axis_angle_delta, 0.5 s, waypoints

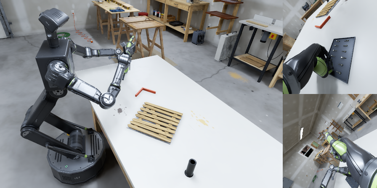R 492 107 433, -25 96 7, 97 25 9, 0, tips 69 93 79, 22 41 73, 5 35 66, -11 33 64, -28 42 72. L 506 390 -1, 0 -10 -100, -42 90 -9, 0, tips 18 -36 106, 19 -59 108, 7 -44 75, -10 -41 66, -21 -39 60. Base. Camera 274 -1210 942, 21 78 -59, 97 -23 4

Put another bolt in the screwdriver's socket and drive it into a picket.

right position: 0.0 0.0 0.0; rotation: -0.86 -0.51 -0.04 0.1; gripper: 0.0; thumb: -0.4 0.2 0.0; index: 0.0 0.1 -0.5; middle: 0.0 0.2 -0.5; ring: -0.1 0.2 -0.3; little: 0.0 0.0 -0.2
left position: -0.1 -0.1 -0.4; gripper: 0.0; thumb: -0.1 -0.4 0.0; index: 0.0 0.6 0.0; middle: 0.0 0.0 0.0; ring: 0.0 0.0 0.0; little: 0.0 0.0 0.0
base: 0.0 0.0 0.0
